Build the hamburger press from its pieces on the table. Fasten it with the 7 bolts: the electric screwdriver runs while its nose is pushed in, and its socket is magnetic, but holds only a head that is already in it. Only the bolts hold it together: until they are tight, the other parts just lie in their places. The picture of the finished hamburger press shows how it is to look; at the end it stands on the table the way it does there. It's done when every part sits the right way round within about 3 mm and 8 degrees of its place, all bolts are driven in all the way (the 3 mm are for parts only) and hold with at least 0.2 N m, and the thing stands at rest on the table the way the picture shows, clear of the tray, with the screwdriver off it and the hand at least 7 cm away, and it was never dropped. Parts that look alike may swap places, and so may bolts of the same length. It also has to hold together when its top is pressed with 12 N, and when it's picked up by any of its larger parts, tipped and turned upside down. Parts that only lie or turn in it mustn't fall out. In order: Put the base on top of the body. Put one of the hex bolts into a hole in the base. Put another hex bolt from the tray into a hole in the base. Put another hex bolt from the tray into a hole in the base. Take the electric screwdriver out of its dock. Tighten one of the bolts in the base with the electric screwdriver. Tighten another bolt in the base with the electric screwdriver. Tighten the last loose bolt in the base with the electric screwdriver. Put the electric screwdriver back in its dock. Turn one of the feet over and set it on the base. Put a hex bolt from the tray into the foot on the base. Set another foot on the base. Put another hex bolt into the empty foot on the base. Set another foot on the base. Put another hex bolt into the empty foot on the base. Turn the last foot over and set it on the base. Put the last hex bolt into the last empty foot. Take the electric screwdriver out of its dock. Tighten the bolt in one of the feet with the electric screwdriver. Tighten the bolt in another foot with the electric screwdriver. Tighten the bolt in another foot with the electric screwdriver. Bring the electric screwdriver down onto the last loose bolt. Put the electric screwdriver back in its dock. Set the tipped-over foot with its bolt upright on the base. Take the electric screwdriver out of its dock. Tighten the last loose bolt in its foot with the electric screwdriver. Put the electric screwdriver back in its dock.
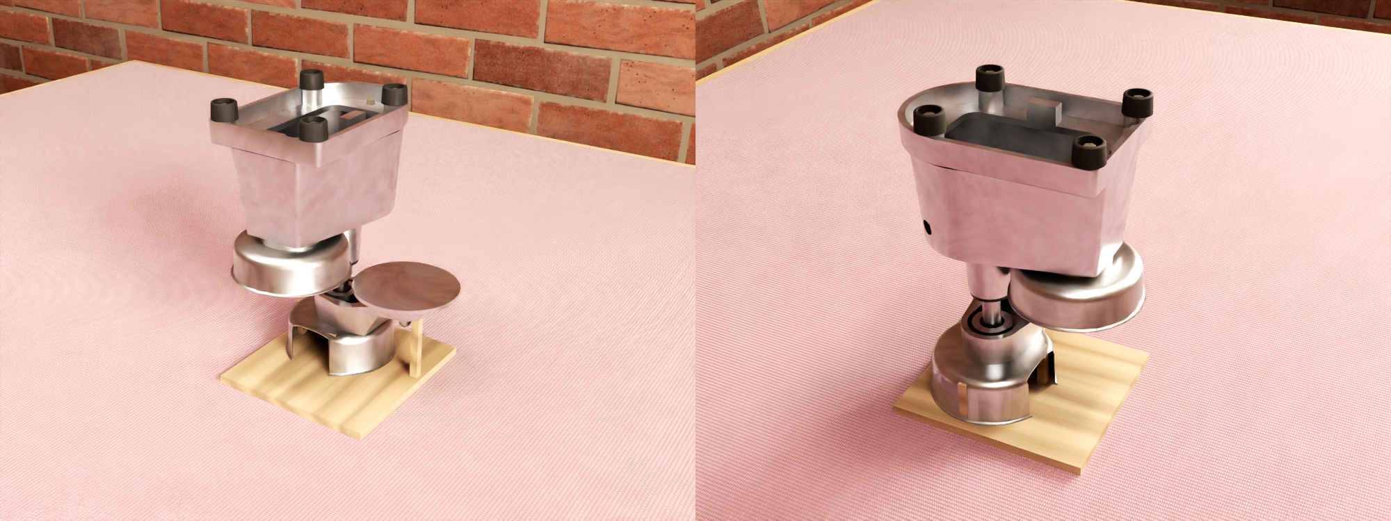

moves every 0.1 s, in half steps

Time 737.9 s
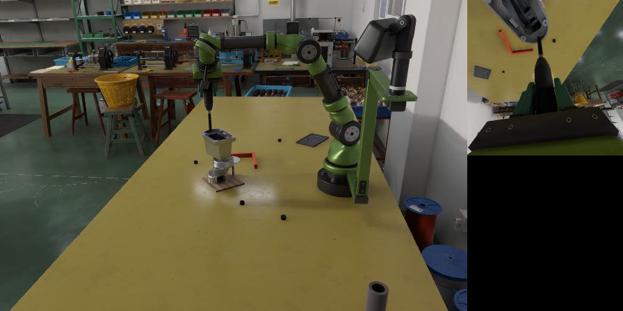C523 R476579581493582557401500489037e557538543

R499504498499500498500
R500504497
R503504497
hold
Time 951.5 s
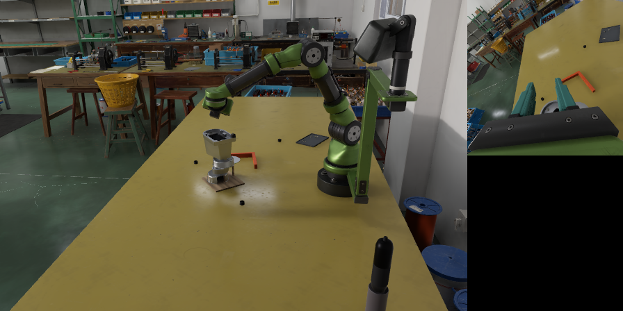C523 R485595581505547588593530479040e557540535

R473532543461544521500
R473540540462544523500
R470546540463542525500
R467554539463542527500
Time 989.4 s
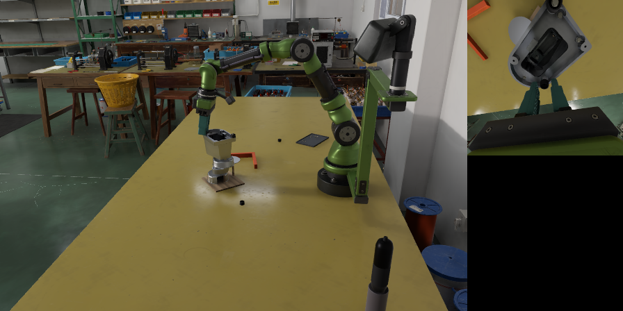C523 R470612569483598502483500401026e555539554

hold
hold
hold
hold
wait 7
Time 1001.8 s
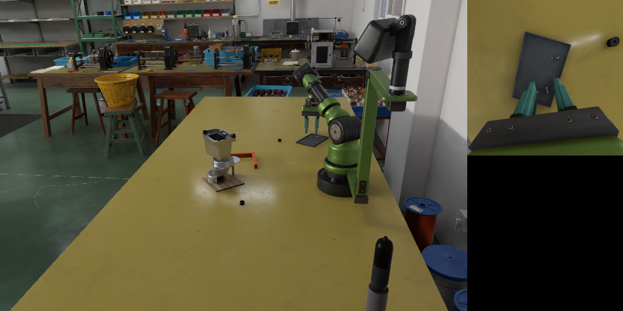C523 R591654672495598480404500527036e570572614

R500508497500496500500
R500514497500496500500
R499516498500496500500
R500516500
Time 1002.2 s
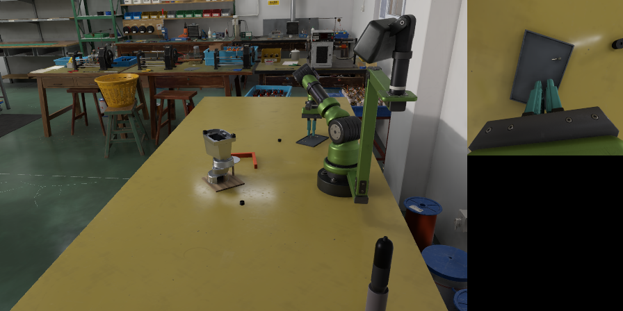C523 R591657671495598480403500524011e569573614

R500516500
R499514498
R500508500
R500504500
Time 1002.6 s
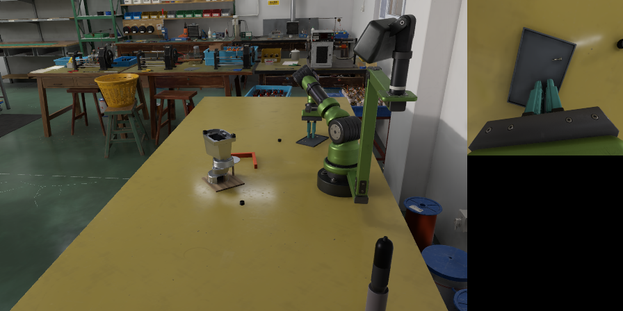C523 R591659671495598480403500523011e569574615

R500502500
R500502500
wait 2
Re523486500
hold
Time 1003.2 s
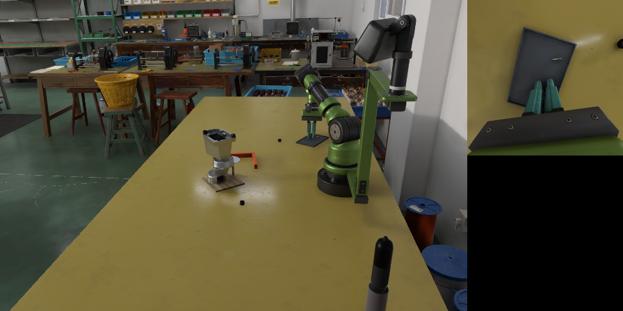C523 R591660671495598480403500523011e571573615

hold
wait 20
R500502500500500500489
hold
hold
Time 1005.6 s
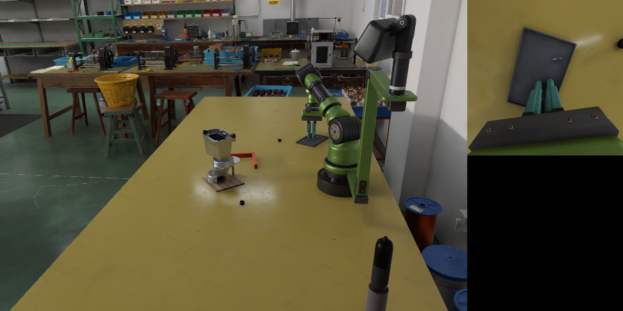C523 R591660671495598480403500523007e572572615

hold
hold
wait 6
Re511494501
hold
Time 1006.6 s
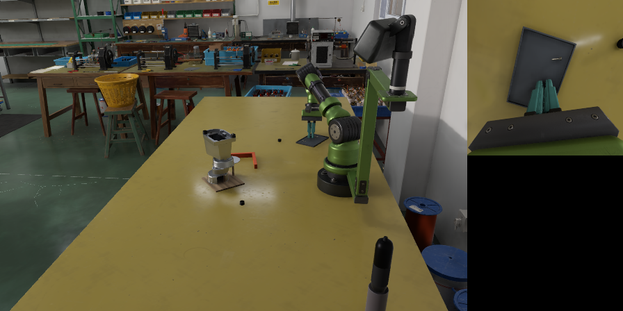C523 R591660671495598480403500523006e573571615

hold
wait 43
R502500499
R502498499e493504501
R500492500
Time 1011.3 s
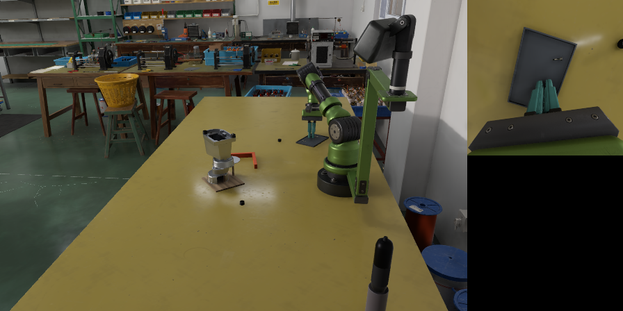C523 R591659671495598480403500523006e573571615

R500486500e490500498
R497480497498498501500
R490478490496498501500e487496493
R481474482493500501500e478496489
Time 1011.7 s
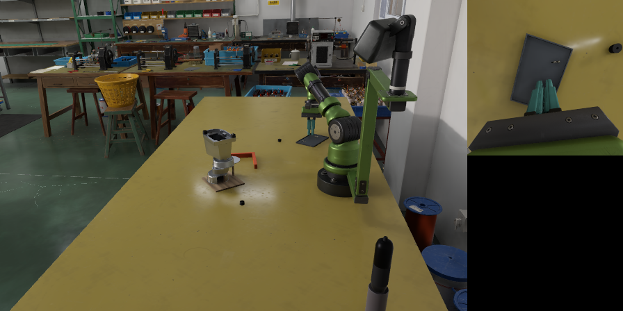C523 R589655670495597478403500523006e571571613

R472472471488500502500
R463468461484498503500
R453466451478496502500
R442466441474496503500
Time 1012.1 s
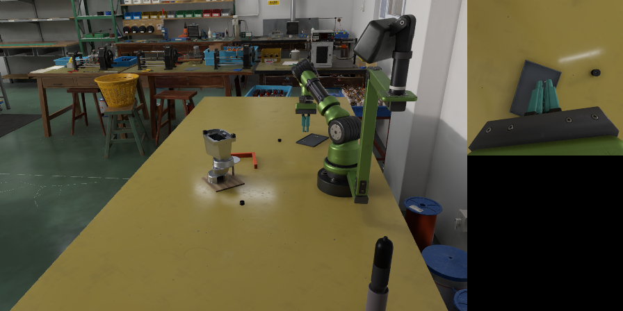C523 R582648662494594468402501521006e566567610

R434464435471496503500
R432462432471496503500
R431462430470496504500
R431464430470496504500
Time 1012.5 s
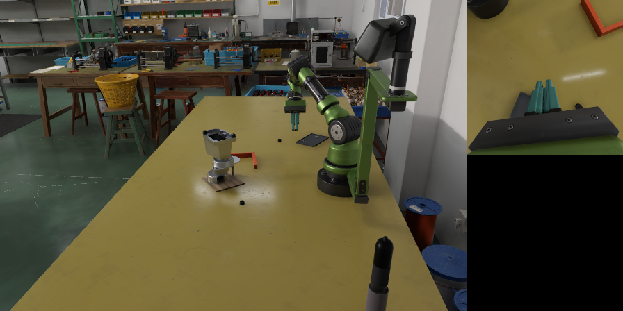C523 R565639645493584446402503517006e562563605

R431464430470496504500
R432462432470496504500
R432462432470496504500
R432462429470496504500
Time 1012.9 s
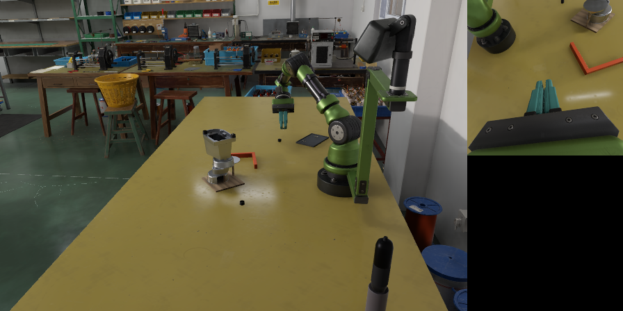C523 R550631630493570429401504513006e560560600

R433462430470496504500
R433462430470496504500
R432462432471496503500
R432464432471496503500e505494496
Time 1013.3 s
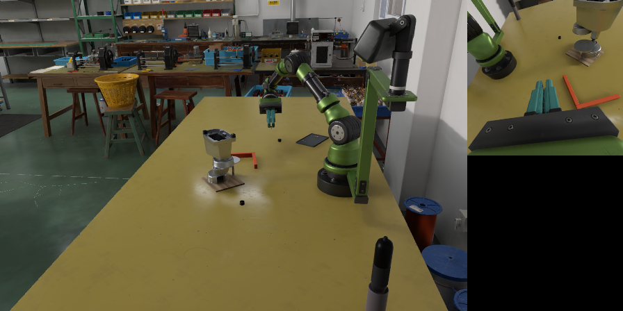C523 R535623614494552415401504509006e558557597

R432466434470496504500e515496506
R433464436470498504500e517500512
R431462437471498503500e513504513
R431462437471496503500e506510513
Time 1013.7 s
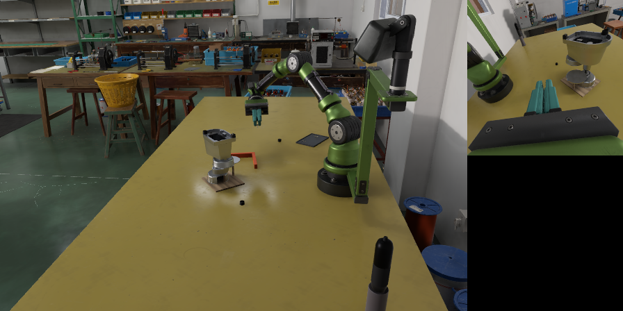C523 R520614600496531405400504505006e561557599

R431462437473496504500e500514513
R431460437471498505500e494516512
R434460438471498503500e490518510
R441464443474498503500e486520509
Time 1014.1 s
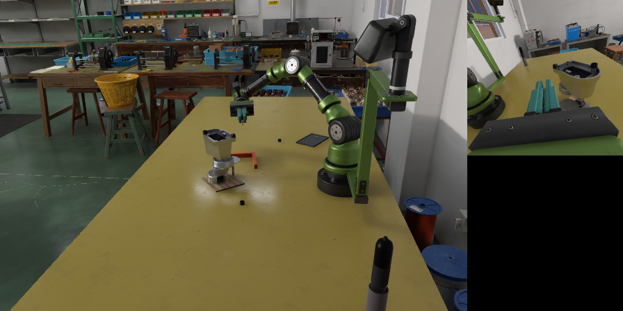C523 R505606586499510401400502501006e560561602

R447468450477498503500e484520505
R454474460480498504500e483518504
R464478468484498503500e486516501
R476486476490500500500
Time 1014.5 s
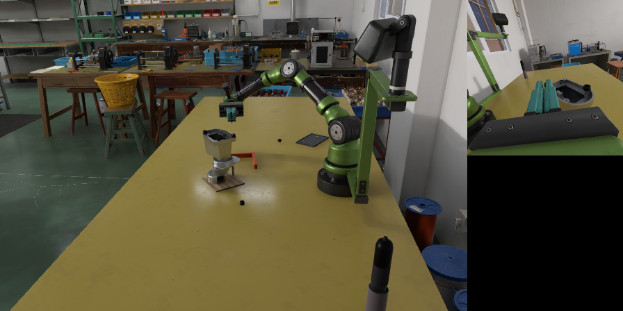C523 R496600577501496400400500499006e556565603

R486492486494500499500
R493496495
hold
hold
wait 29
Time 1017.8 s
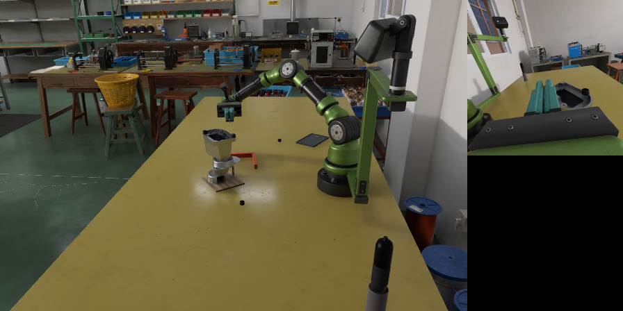C523 R494599576501495400400500499006e555565602

R496500498
R489500496
R478500492498500501500
R464500488
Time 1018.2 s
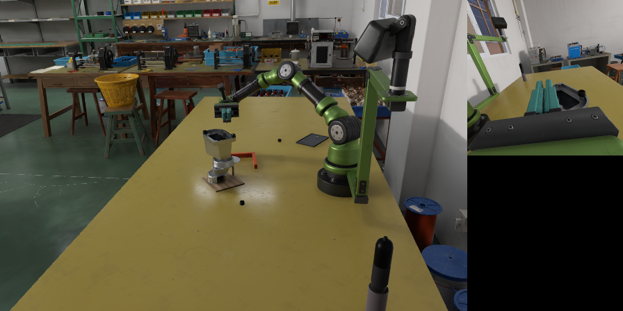C523 R491599575501494400400500499006e553567602

R453500484
R445500480
R444500478500502500500
R444502478
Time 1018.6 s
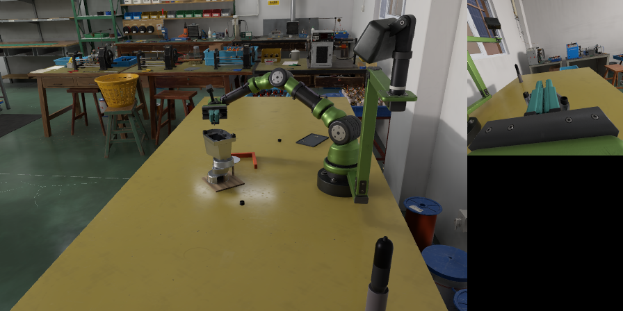C523 R479599570501494400400500499006e544572598

R452506482
R464510488
R477514493
R489516496
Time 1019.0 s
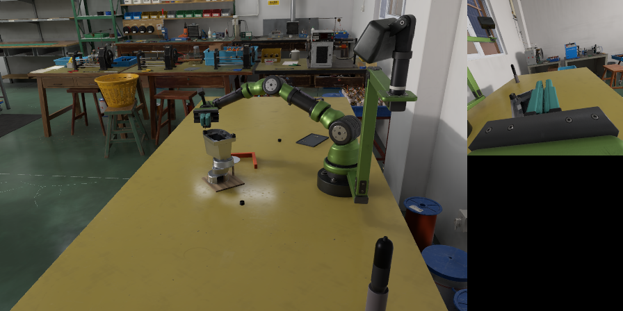C523 R472602568500494400400500500006e538578595

R496514498
R500510500
hold
R500502500
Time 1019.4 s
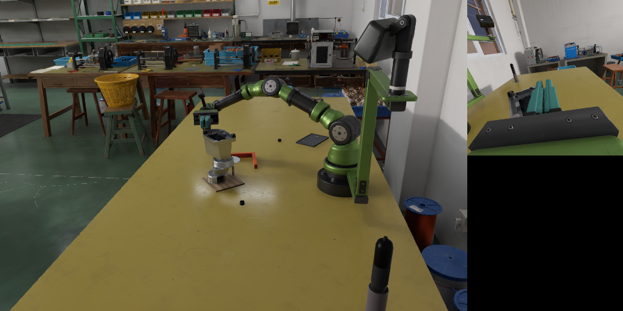C523 R472604568500494400400500500006e538579595

hold
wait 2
Re505504509
hold
hold
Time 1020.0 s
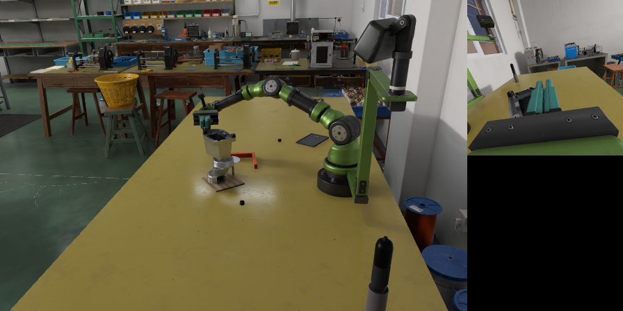C523 R472604568500494400400500500006e538579596

hold
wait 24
R499500498
R493502498
R493502498
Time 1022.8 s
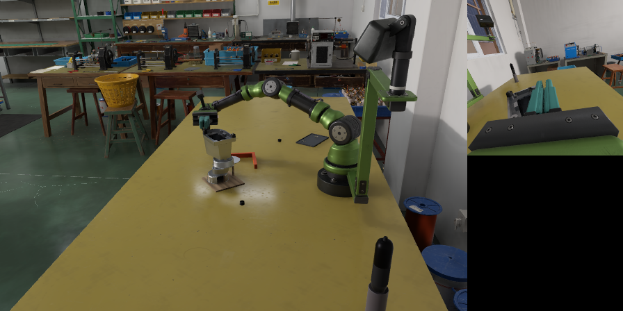C523 R471604567500494400400500500006e538580596

hold
R502500499
R507500497
R509500495
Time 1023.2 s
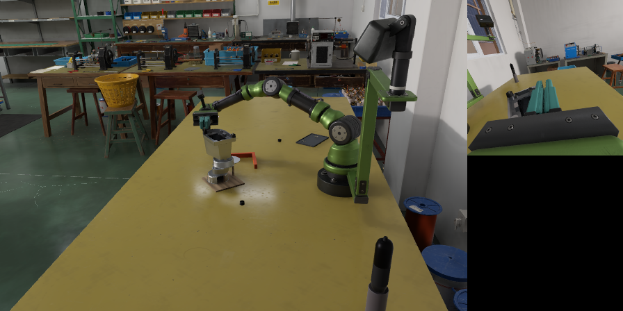C523 R472604567500494400400500500006e538579596

hold
R503500503
R505500509
R505500509
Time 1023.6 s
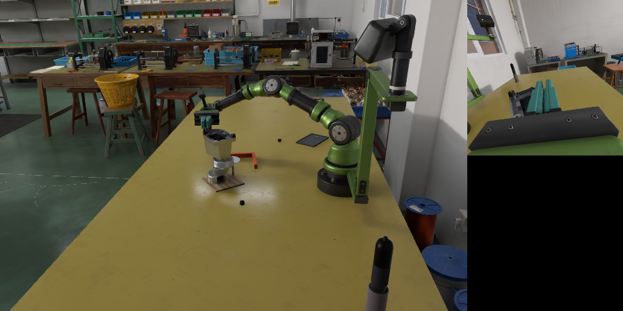C523 R473604568500494400400500500006e539579597

hold
R498500501
R493500503
R491500505
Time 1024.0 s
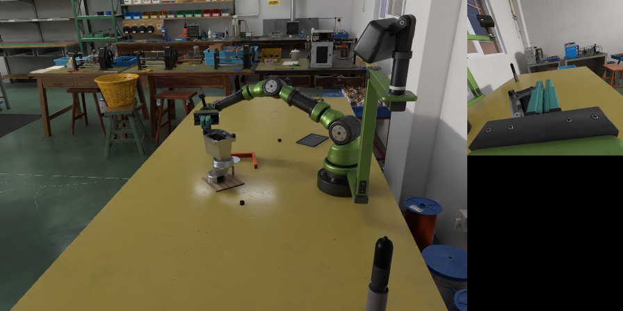C523 R472604569500494400400500500006e539580597

hold
R499500498
R501500494
R502500493
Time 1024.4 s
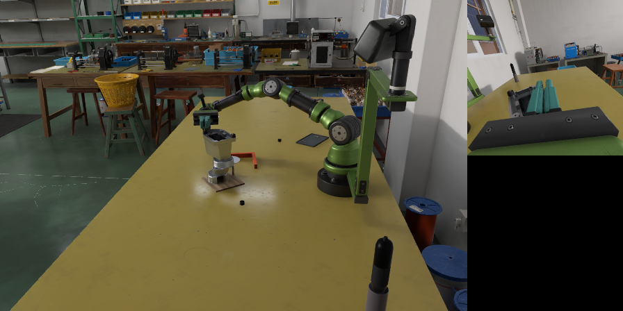C523 R472604568500494400400500500006e538580597

R502500496
hold
R500502500
R500504500
R500506500
